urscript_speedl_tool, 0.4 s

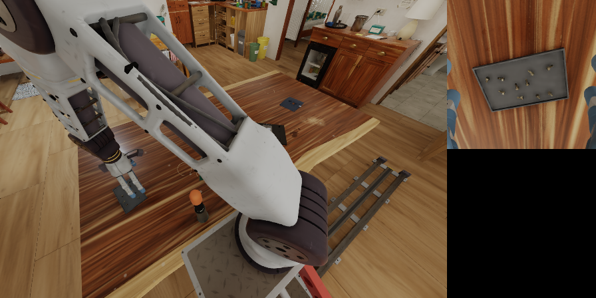R -378 558 307, 0 100 1, 55 1 -84, 126, tips 18 -74 147, 18 74 147, -18 74 147, -18 -74 147. Base. Head -34 50. Camera 1408, 0 77 64, 100 0 0

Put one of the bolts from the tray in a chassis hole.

speedl(in_tool([-0.009, 0.003, 0.017, 0.00, 0.00, 0.00]), a=5)
rq_move(0)
set_thumb([0.000, 0.000, 0.000])
set_index([0.000, 0.000, 0.000])
set_middle([0.000, 0.000, 0.000])
set_ring([0.000, 0.000, 0.000])
set_base([0.000, 0.000, 0.000])
set_head([0.00, 0.00])
